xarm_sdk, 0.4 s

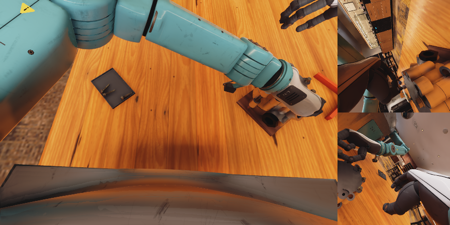R 535 -298 221, 14 40 -90, -22 90 37, 48, tips 15 16 124, 21 78 125, 4 79 125. L 369 -328 163, 47 -76 -45, 86 52 1, 0, tips 18 -39 106, 19 -55 108, 7 -45 65. Base. Head 3 66. Camera 158 2 504, 40 2 -92, 4 -100 0
right.set_servo_cartesian([535.0, -298.1, 221.4, 157.9, 12.6, -171.4])
right.set_gripper_position(423)
right.move_thumb(15.0, 15.8, 124.1)
right.move_index(21.0, 78.3, 125.0)
right.move_middle(4.2, 78.8, 125.3)
left.set_servo_cartesian([369.4, -328.2, 162.8, 178.4, 63.4, 119.6])
left.set_gripper_position(0)
left.move_thumb(18.3, -39.4, 106.0)
left.move_index(19.1, -55.2, 107.8)
left.move_middle(6.8, -44.5, 65.3)
base.move(0.0, 0.0, 0.0)
head.move(2.5, 66.4)

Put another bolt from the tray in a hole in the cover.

right.set_servo_cartesian([535.1, -298.0, 221.4, 157.9, 12.6, -171.4])
right.set_gripper_position(427)
right.move_thumb(15.0, 15.5, 124.1)
right.move_index(21.1, 78.5, 125.0)
right.move_middle(4.3, 79.0, 125.3)
left.set_servo_cartesian([370.0, -327.4, 157.1, 179.7, 61.7, 121.0])
left.set_gripper_position(1)
left.move_thumb(18.4, -42.5, 104.1)
left.move_index(19.6, -52.3, 106.0)
left.move_middle(6.8, -44.6, 65.3)
base.move(0.0, -0.2, 0.0)
